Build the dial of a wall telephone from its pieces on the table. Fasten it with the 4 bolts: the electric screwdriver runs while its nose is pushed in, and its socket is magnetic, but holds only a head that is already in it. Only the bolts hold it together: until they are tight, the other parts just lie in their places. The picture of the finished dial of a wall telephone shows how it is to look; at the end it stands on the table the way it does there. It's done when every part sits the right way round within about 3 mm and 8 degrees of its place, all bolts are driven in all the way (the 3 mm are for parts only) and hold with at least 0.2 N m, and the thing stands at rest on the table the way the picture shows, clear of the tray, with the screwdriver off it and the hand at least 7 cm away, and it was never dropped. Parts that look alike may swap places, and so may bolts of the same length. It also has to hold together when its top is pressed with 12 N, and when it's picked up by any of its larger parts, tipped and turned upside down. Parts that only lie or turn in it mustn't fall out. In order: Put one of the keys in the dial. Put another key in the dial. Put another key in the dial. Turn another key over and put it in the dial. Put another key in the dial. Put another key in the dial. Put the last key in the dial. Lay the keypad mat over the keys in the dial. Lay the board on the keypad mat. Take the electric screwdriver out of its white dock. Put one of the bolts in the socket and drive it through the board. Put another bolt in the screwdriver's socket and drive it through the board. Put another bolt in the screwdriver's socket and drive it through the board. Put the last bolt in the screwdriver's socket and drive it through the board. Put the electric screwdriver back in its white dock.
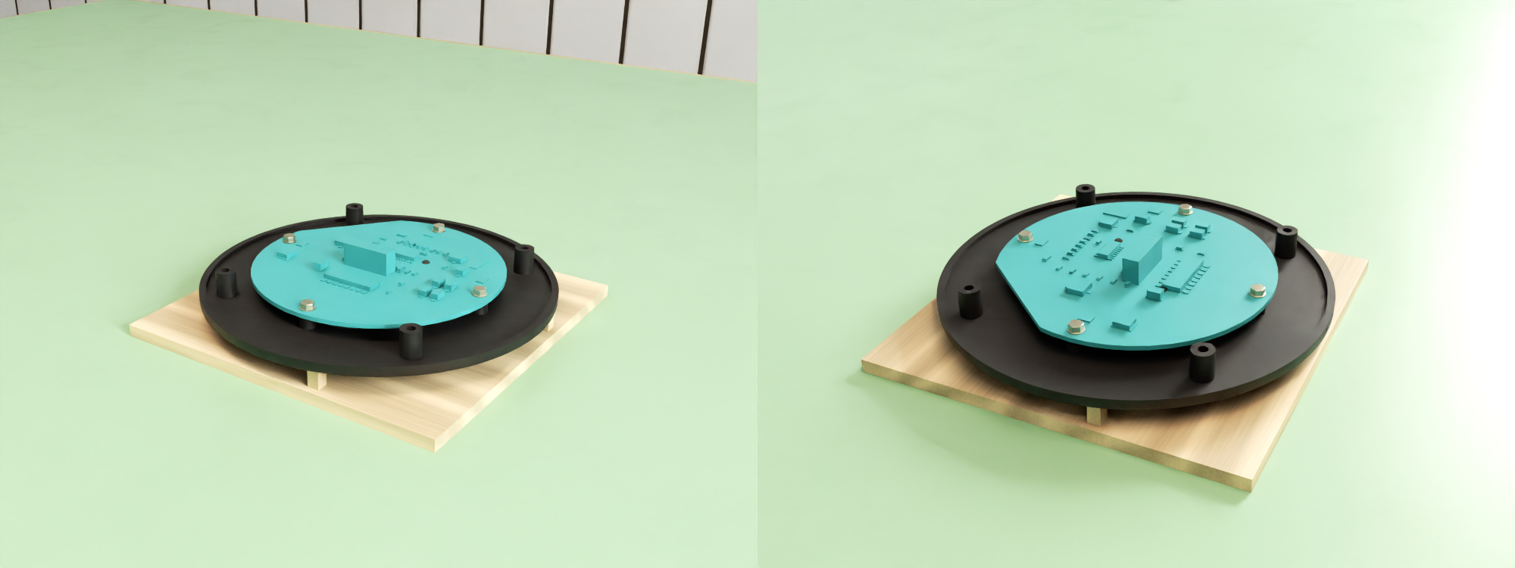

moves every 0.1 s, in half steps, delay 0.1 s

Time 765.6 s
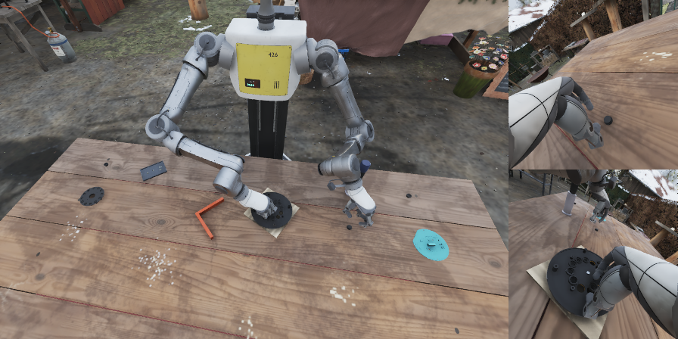C551 R506710370513599508592491463018t516526622i518574624m507547580r489543571e408651427 L595707356498599485432509572017t516473622i517425624m507453580r489457571e620685457

hold
Rt500500501
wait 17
R499496502
R499494502
hold
hold
hold
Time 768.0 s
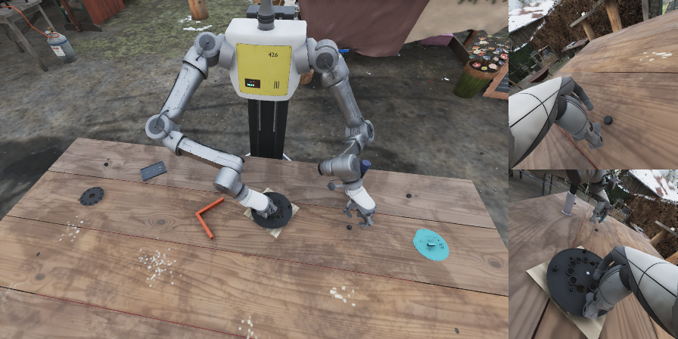C551 R506710369513599508592491463018t516527623i518574624m507547580r489543571e408651427 L595707356498599485432509572017t516473622i517425624m507453580r489457571e620685457

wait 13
Rt500500499
hold
hold
hold
hold
Rt500502501i500497500
Rt501504501i501495500
hold
Rt501505500i501495500
Rt501505500i500495500
Rt501505500i500495500
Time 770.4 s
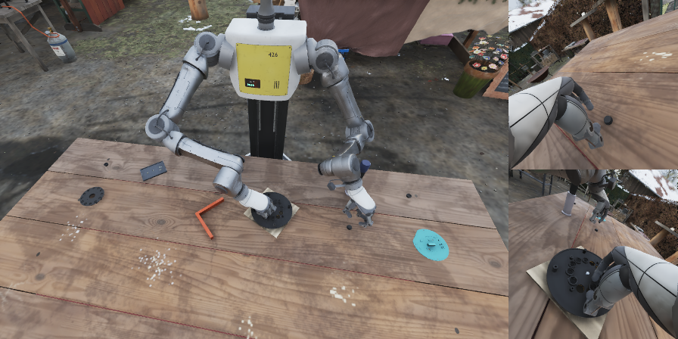C551 R506710369513599508592491463010t517532622i519568624m507547580r489543571e408651427 L595707356498599485432509572017t516473622i517425624m507453580r489457571e620685457

Rt501505500i500495500
Rt500501500i500499500
Rt500504498i500497498m500500499r500500499
Rt500505498i501495497m500500497r500500497
Rt500505498m500500496
Rt500505499r500500497
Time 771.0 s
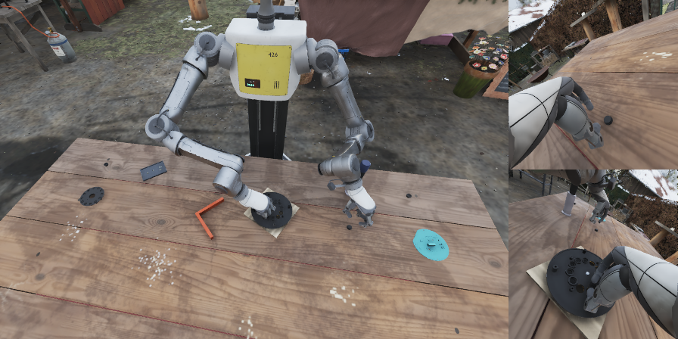C551 R506710369513599508592491463004t517535622i519565623m507547579r489543570e408651427 L595707356498599485432509572017t516473622i517425624m507453580r489457571e620685457

Rt500505499i501495498m500500497r500500497
Rt500506499i501494498m500500497r500500497
Rt500507498i501493497m500500497r500500497
Rt500507498m500500497r500501497
Rt500506498m500500497r500501497
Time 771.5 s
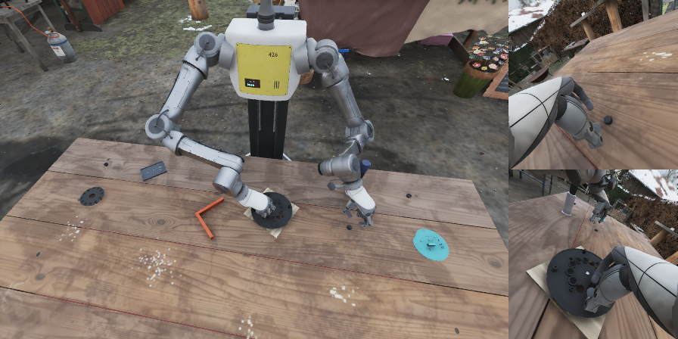C551 R506709369513599508592491463004t517536622i519565623m507547574r489543565e408650427 L595707356498599485432509572017t516473622i517425624m507453580r489457571e620685457

Rt500506498m500500497r500501497
Rt500506498m500500497r500501498
Rt500506499m500501498r500501498
Rt500506499m500501498r500501499
R499498504t500506499m500501499r500502499
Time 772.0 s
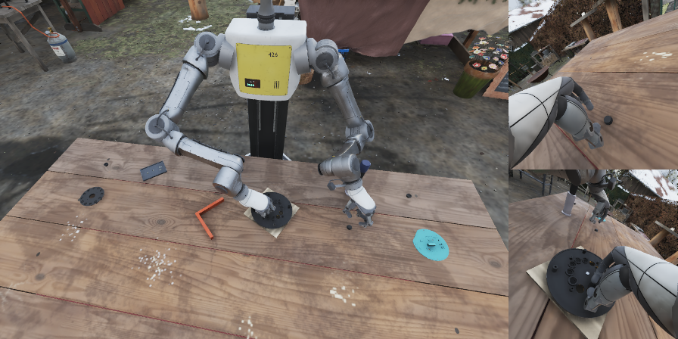C551 R506709369513599508592491463003t517536622i519564623m507547569r489545561e408650427 L595707356498599485432509572017t516473622i517425624m507453580r489457571e620685457

R499494504t500506498
R497490503t500506498
R495484503t500506498
R489482506500498500500t500506498
Rt500506498
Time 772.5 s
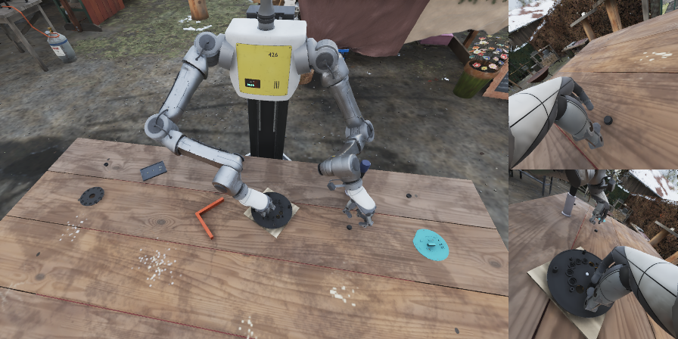C551 R506708370513599508592491463004t517537622i519564623m507548568r489547560e407650427 L595707356498599485432509572017t516473622i517425624m507453580r489457571e620685457

R496494505t500506498
Rt500506498
R499498502t500506498
Rt500506498
Rt500506498
Rt500506498
Rt500506498i501494498
Rt500506498
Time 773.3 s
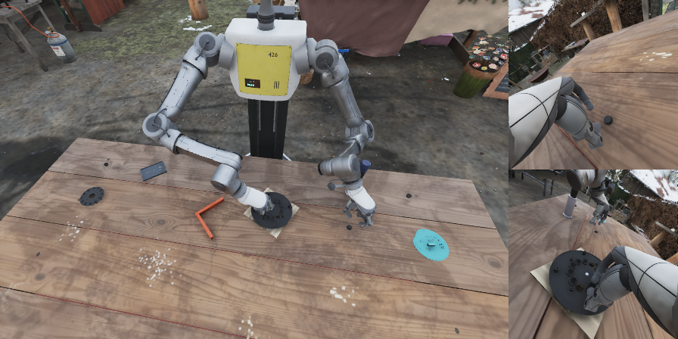C551 R505707370513599508593491463004t517537622i519564623m507548568r489547560e406649427 L595707356498599485432509572017t516473622i517425624m507453580r489457571e620685457

Rt500506498
Rt500506498
Rt500506498
Rt500506498
Rt500506498
Rt499506498
Rt499506498
Rt499506498
Rt499506498
Rt499506498
Rt499506498
Rt499506498
Rt499506498
Rt499506498
Rt499506498
Rt499506498
Rt499506498
Rt499506498
Rt499506498
Rt499506498
Rt499506498
Rt499506498
Rt499506498
Rt499506498
Rt499506498
R499502502t499506498i501493497
R499506502t499506498
R500508503t499506498
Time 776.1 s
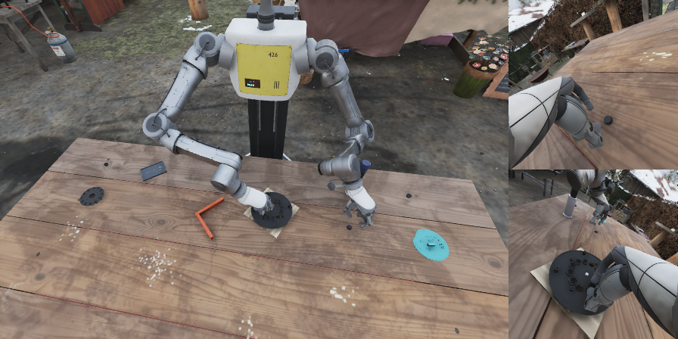C551 R505707370513599508593491463004t517537622i519564624m507548568r489547560e406649427 L595707356498599485432509572017t516473622i517425624m507453580r489457571e620685457

R500508503t499506498
Rt499506498
R499502502t499506498
R499500504t499506498
Rt499506498
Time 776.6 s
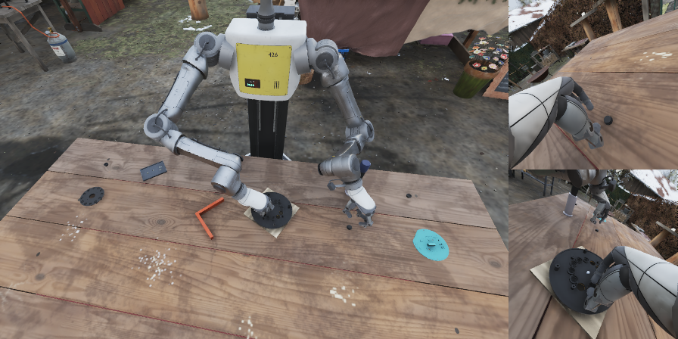C551 R505709370513599508593491463004t517536622i519564624m507548568r489547560e407650428 L595707356498599485432509572017t516473622i517425624m507453580r489457571e620685457

R496500505t499506498
Rt499506498
R496500502t499506498
R497500500t499506498
R498500499t499506498
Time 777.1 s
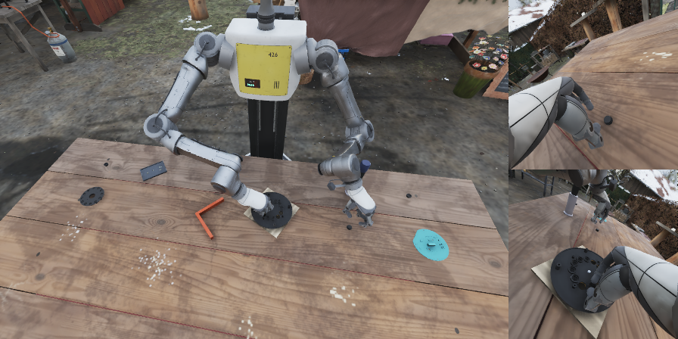C551 R504709371513599508593491464004t517536622i519564624m507548568r489547560e406650428 L595707356498599485432509572017t516473622i517425624m507453580r489457571e620685457

R500502500t499506498
R502502501t499506498
R502500504t499506498
R500498506t499506498
Rt499506498
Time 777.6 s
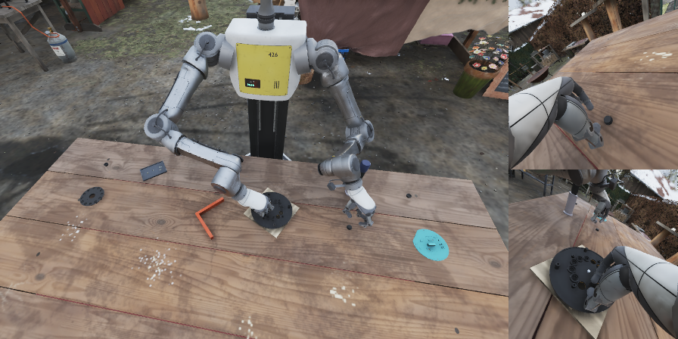C551 R505710370513599508593491463004t517536622i519564624m507548568r489547560e407650428 L595708356498599485432509572017t516473622i517425624m507453580r489457571e620685457

R499498504t499506498
R499500504t499506498
Rt499506498
R500502503t499505498i501494497
Rt500502499i501497499
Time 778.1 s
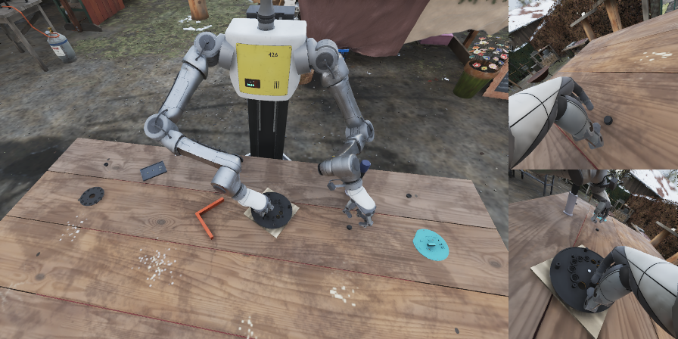C551 R504710370513599508593491463004t517536622i519564624m507548568r489547560e407651428 L595707356498599485432509572017t516473622i517425624m507453580r489457571e620685457

Rt500500501i500501500
Rt500499500
hold
Rt500498500i500502500
Rt499497500i499503500m500499502r500499502
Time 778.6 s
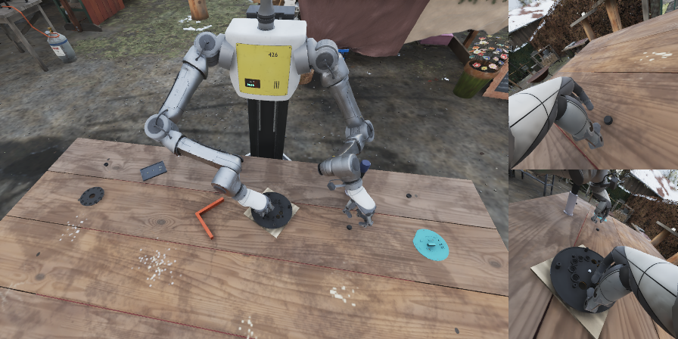C551 R505710370513599508593491463005t517536622i519565624m507548568r489547560e407651428 L595707356498599485432509572017t516473622i517425624m507453580r489457571e620685457

Ri499504500m500499506r500498505
Rt500497500
Rr500499504
hold
Rt500499500
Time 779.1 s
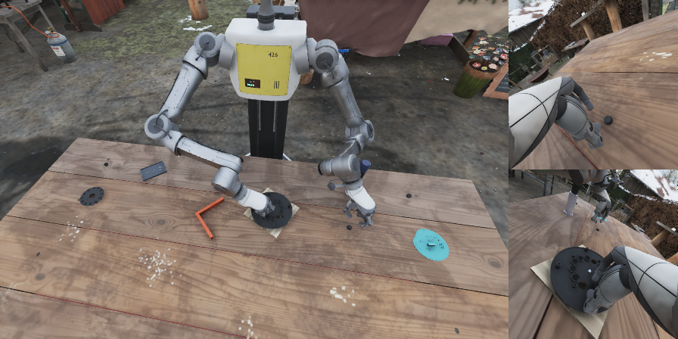C551 R505710370513599508593491463010t517532622i518569624m507547574r489545566e407651428 L595707356498599485432509572017t516473622i517425624m507453580r489457571e620685457

Rt500499500
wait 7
R497494503
R496484502
R496472499t500498500i500503500m500500502r500499501
R495468493t499495500i499505500m500500504r500499503
R495468488m499500505r500499504
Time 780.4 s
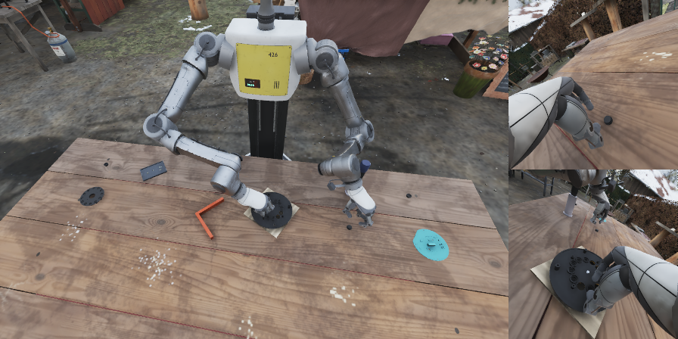C551 R504708370513599508593491463011t516531622i518570624m507547574r489545566e406649428 L595707356498599485432509572017t516473622i517425624m507453580r489457571e620685457

R492474482
R492482482i500501500m500500502r500500502
Rm500500501
Rm500500501r500500501
hold
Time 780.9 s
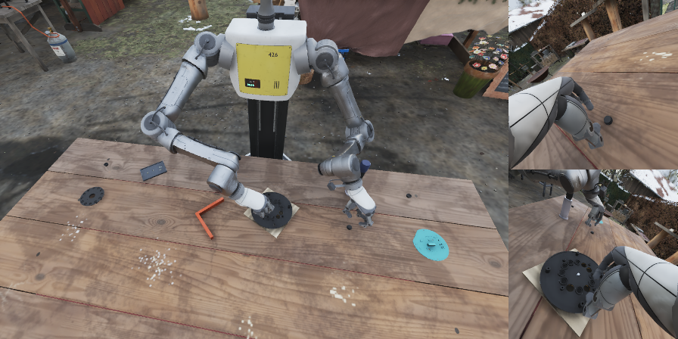C551 R503702366513599508593491464018t516527622i517575624m507547579r489544571e406646426 L595707356498599485432509572017t516473622i517425624m507453580r489457571e620685457

hold
R499498502
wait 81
L494502498497492503500
L490506494495482506500
L488508492492472509500
L490508496489468509500
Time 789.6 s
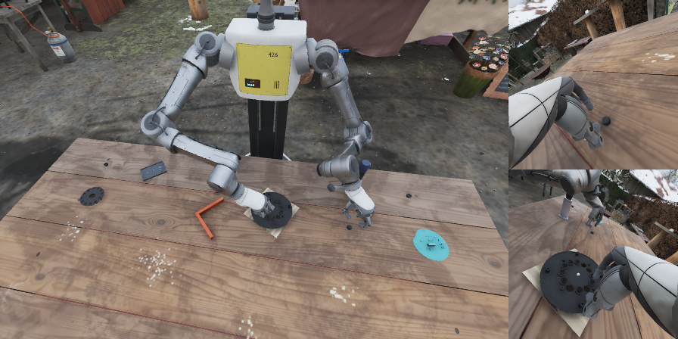C551 R503702366513599508593491463018t516527622i517575624m507547580r489544571e406646426 L594708355496599483427509568017t516473622i517425624m507453580r489457571e617686456

L493506499488466508500
L494506500488464508500
L494506500486464509500e458518493
L493504502486466507500
L494504500486466507500
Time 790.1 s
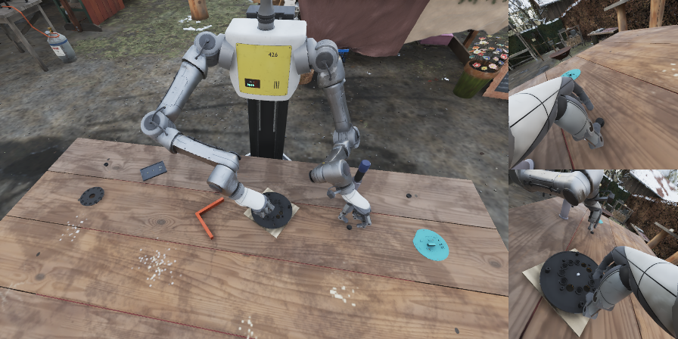C551 R503702366513599508593491464018t516527622i517575624m507547580r489544571e406646426 L592710353495596471409507541017t516473622i517425624m507453580r489457571e606692455

L496504502486466507500
L496506502486466504500
L495508503485466502500
L495512503487472502500
L496518502492480501500e478504494
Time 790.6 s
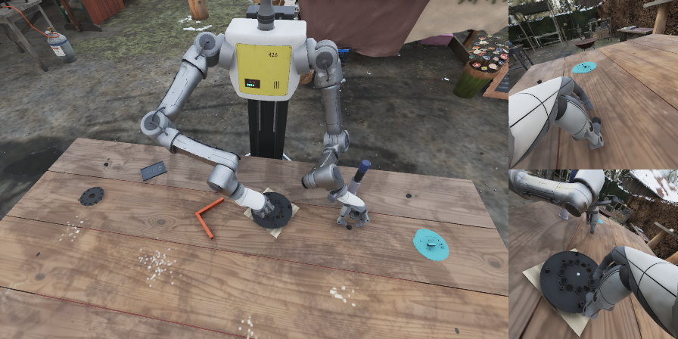C551 R503702366513599508593491463018t516527622i517575624m507547580r489544571e406646426 L592712353500591459401506513017t516473622i517425624m507453580r489457571e594696455

L497516500496488499500
L500508500
L499502502
hold
Lt500501500
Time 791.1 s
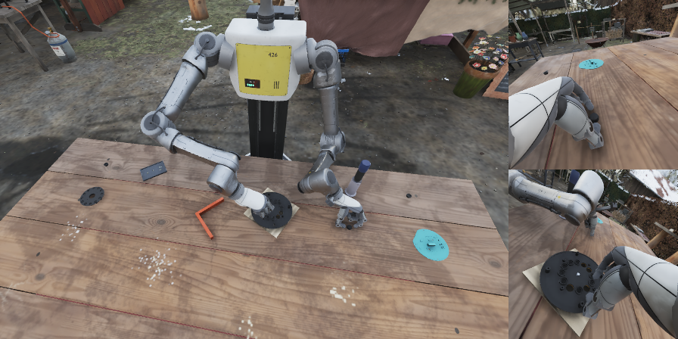C551 R503702366513599508593491463018t516527622i517575624m507547580r489544571e406646426 L591715352505589455400506500017t516473622i517425624m507453580r489457571e591697455

hold
hold
hold
hold
Lt500502501
hold
hold
hold
hold
hold
Lt499503501
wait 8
L499498502
L502494501
L502492501t499503501
hold
Lt500499500
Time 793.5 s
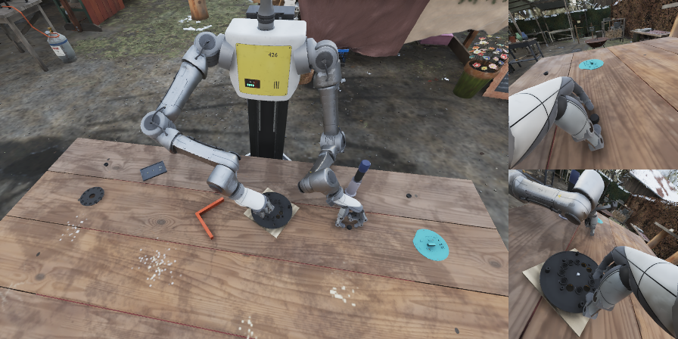C551 R503702366513599508593491463018t516527622i517575624m507547580r489544571e406646426 L591715352505589455400506500020t515475623i517425624m507453580r489457571e591697455

Lt500498499
L499498502
hold
Lt500499500
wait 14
Lt500497500i500503500
Lt501495500i501505500
Lt501495500i501505500
Lt501495500i501505500
Lt501495500i501505500
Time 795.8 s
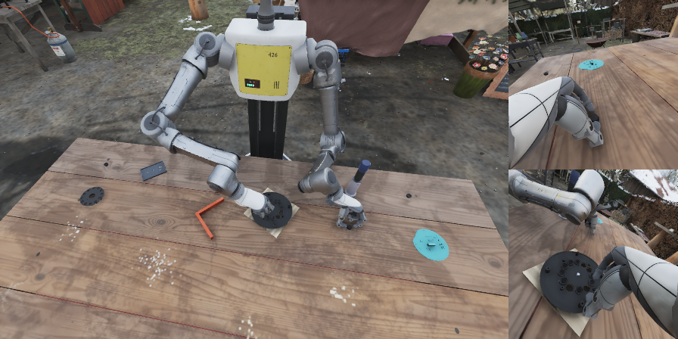C551 R503702366513599508593491463018t516527622i517575624m507547580r489544571e406646426 L591714352505589455400506500012t516469622i518430624m507453580r489457571e591697454

Lt501495500i500505500
Lt501495500i500505500
Lt501495500i500505500
Lt501495500i501505500
Lt500498499i500502499
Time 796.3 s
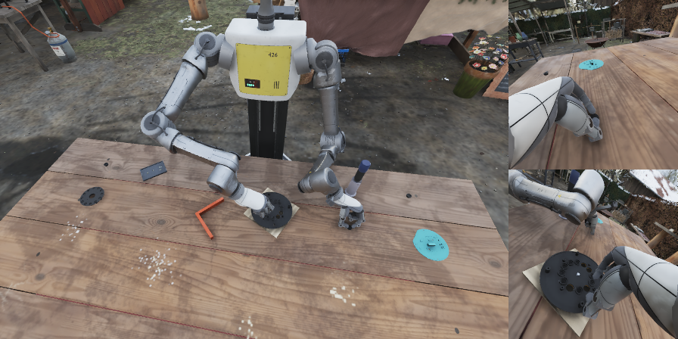C551 R503702366513599508593491463018t516527622i517575624m507547580r489544571e406646426 L591714352505589455400506500002t517463622i519436624m507453580r489457571e591697454

Lt501495498i501505497m500500499r500500498
Lm500500497r500500497
Lt501493498i501507497m500500496r500500497
Lt501492498r500500497
Lt501492497i501508496m500500497r500500497
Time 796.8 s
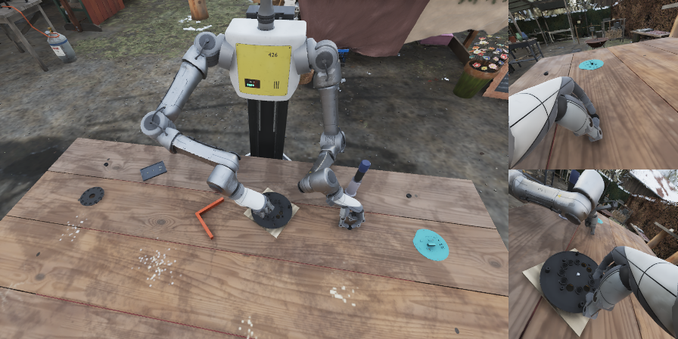C551 R503702366513599508593491463018t516527622i517575624m507547580r489544571e406646426 L591714352505589455400506500002t517463623i519436624m507453577r489457569e591697454

Lt501492497m500500497r500500497
Lt501492497m500500497r500500497
Lt501492497m500500497r500499497
Lt501492497m500500497r500499497
Lt501492497m500500497
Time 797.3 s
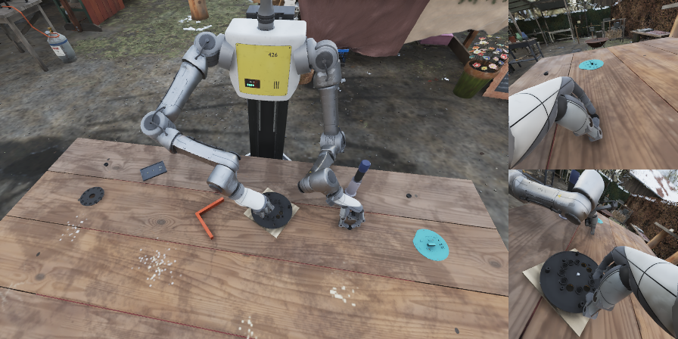C551 R503702366513599508593491463018t516527622i517575624m507547580r489544571e406646426 L591714352505589455400506500001t517462623i519436624m507453572r489456563e591697454

Lt501492497m500499497r500499498
Lt501492497
Lt501492497r500499499
Lt501492497m500499499r499498499
Lt501492497
L500490503t501492497
L500484503500502500500t501492497
L497480503503508500500t501492497
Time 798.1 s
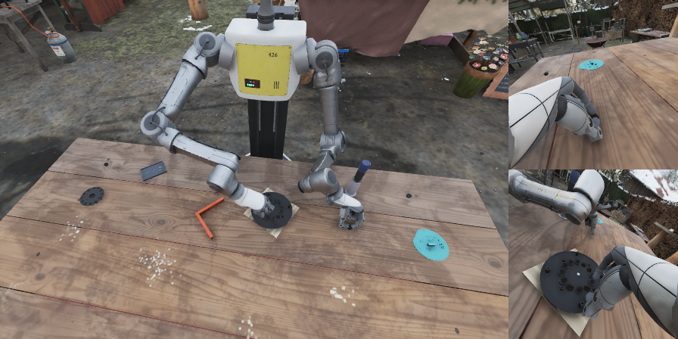C551 R503702366513599508593491463018t516527622i517575624m507547580r489544571e406646426 L591714353505589455400506500002t517462623i519436624m507451568r488453560e591697454

L498482506508514499500t501492497
L495482509514522499500t501492497
L492486509518528497500t501492497
L491488511518532497500t501492497
L491490511520534496500t501492497e534486495
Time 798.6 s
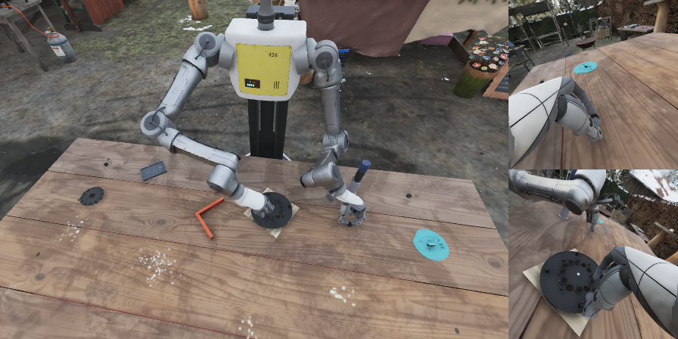C551 R503702366513599508593491464018t516527622i517575624m507547580r489544571e406646426 L590710354500593463401506516002t517462623i519436624m507451568r488453560e595696454

L491492511520534496500t501492497
L491492511518532495500t501492497
L489492512518532492500t501492497
L489494512518532492500t501492497
L489494512516532490500t501492497e531482490
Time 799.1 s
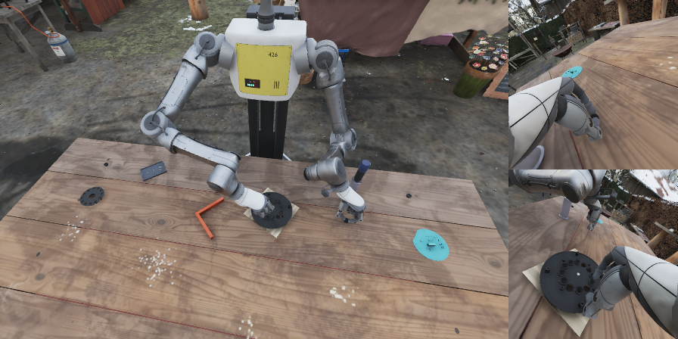C551 R503702366513599508593491463018t516527622i517575624m507547580r489544571e406646426 L588709357496598479410505543002t517462623i519436624m507451568r488453560e603692453

L487494512516534490500t501492497
L487494512515534489500t501492497
L488492511513532488500t501492497
L488494514515532486500t501492497
L487494515515532486500t501492497
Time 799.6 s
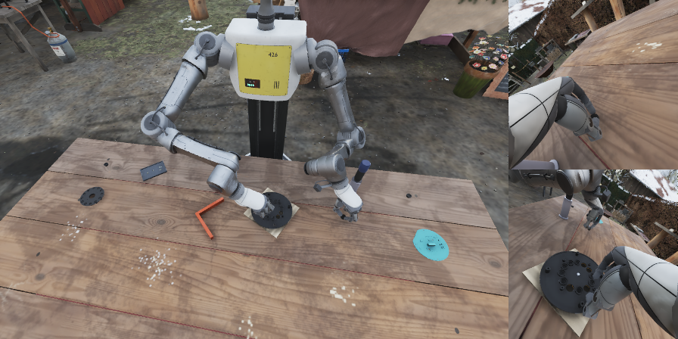C551 R503702366513599508593491463018t516527622i517575624m507547580r489544571e406646426 L585708360502600494427505569002t517462623i519436624m507451568r488453560e610688451

L487496515512532486500t501492497
L487496515510532485500t501492497e528480490
L485496514509532484500t501492497
L487498515510532482500t501492497
L485498517509534484500t501492497
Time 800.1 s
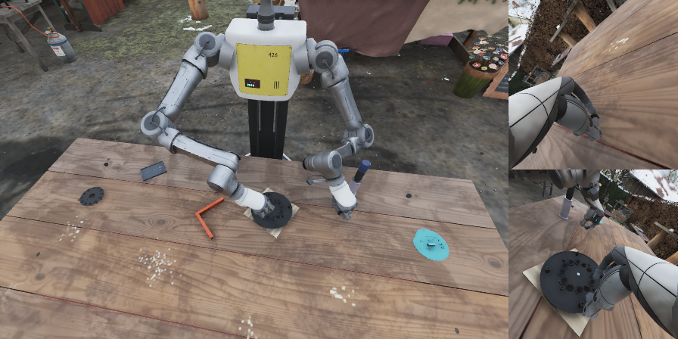C551 R503702366513599508593491463018t516527622i517575624m507547580r489544571e406646426 L582707364518598503454505589002t517462623i519436624m507451568r488453560e617684449

L484498518507534483500t501492497
L484498518506532481500t501492497
L485498517505532483500t501492497
L487498518505532483500t501492497
L486500519503532481500t501492497
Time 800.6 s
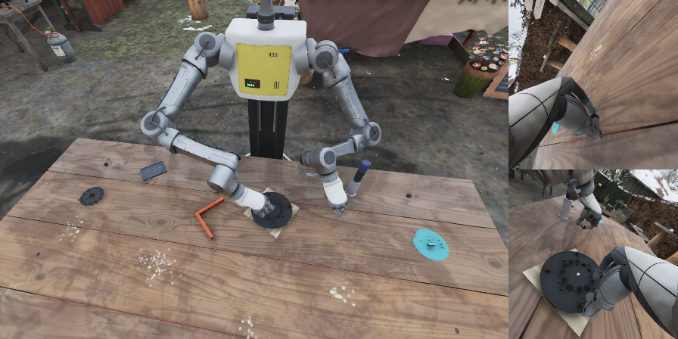C551 R503702366513599508593491463018t516527622i517575624m507547580r489544571e406646426 L579707368535594502484504599002t517462623i519436624m507451568r488453560e623679449

L486500519500532482500t501492497
L484500521500532482500t501492497e523478499
L487500521499532480500t501492497
L486502519497532482500t501492497
L487502521497532482500t501492497
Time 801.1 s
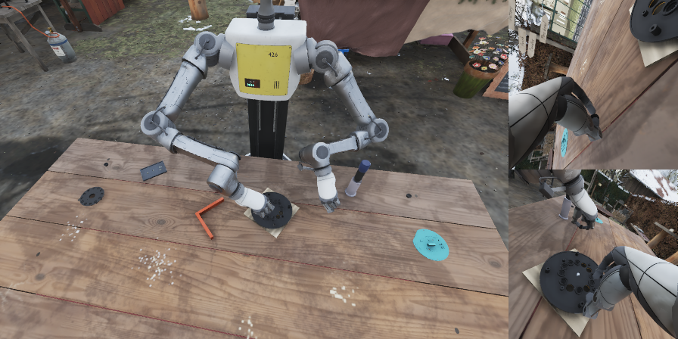C551 R503702366513599508593491463018t516527622i517575624m507547580r489544571e406646426 L576707372549587491511504599002t517462623i519436624m507451568r488453560e628674449

L489500522495532482500t501492497
L487500523495534482500t501492497
L486502522493534483500t501492497
L486504522493532483500t501492497
L487504523490532484500t501492497e523480507
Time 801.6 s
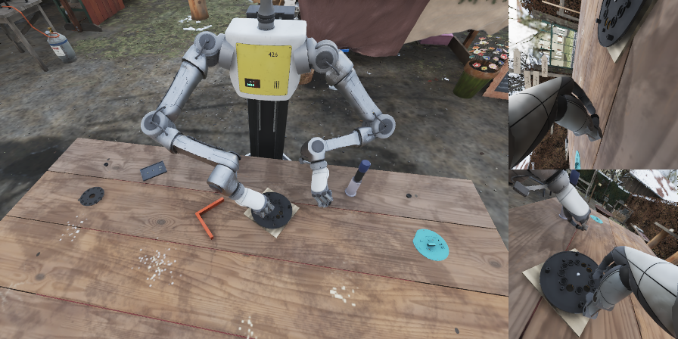C551 R503702366513599508593491464018t516527622i517575624m507547580r489544571e406646426 L573708377558575469544503590002t517462623i519436624m507451568r488453560e634670452

L487504523490532484500t501492497
L489504525489532485500t501492497
L488504526488532487500t501492497
L486506528486532485500t501492497
L485508532486532485500t501492497
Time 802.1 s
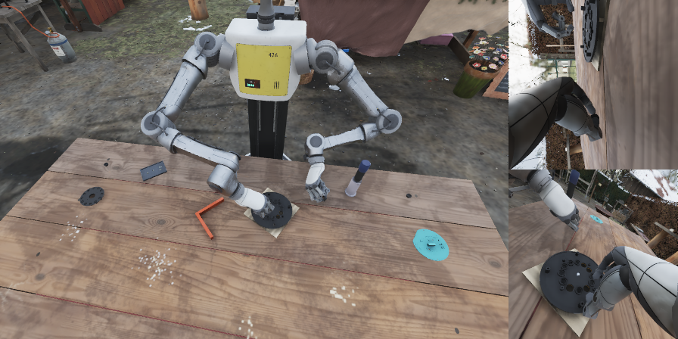C551 R503702366513599508593491464018t516527622i517575624m507547580r489544571e406646426 L569708382556563445568503573002t517462623i519436624m507451568r488453560e640665455

L481512537486530488500t501492497
L481520534491520495500t501492497
L482524527t501492497e493512508
L488518516t501491497
L495508506t501494498i501505498
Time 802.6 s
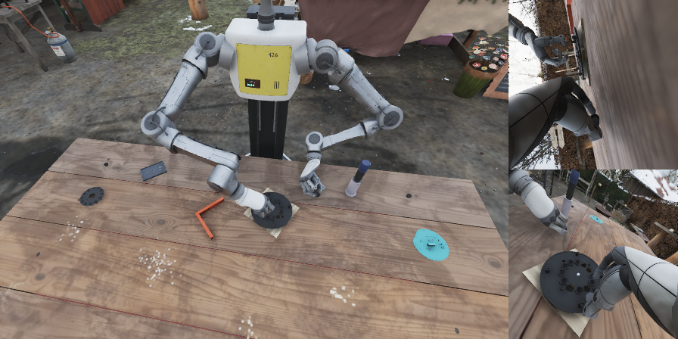C551 R503702366513599508593491463018t516527622i517575624m507547580r489544571e406646426 L565712389548553430582502557002t517462623i519437624m507451568r488453560e643665460

L499502502t500498499i500502499
Lt500501500i500499500
hold
Lt500502500i500498500
Lt500503500i500497500m500501503r500501503
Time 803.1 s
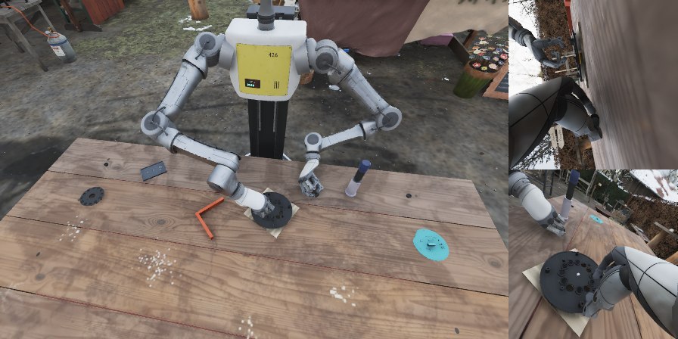C551 R503702366513599508593491463018t516527622i517575624m507547580r489544571e406646426 L564714390547553430582503557003t517463623i519436624m507451568r488453560e642665461

Lt499506500i499494500m500502507r500501505
Lt499508500i499492500m500502508r500501506
Lt499508500i499492500m499501508r501501506
Lm499500505r501501505
Lm500499504r501502504
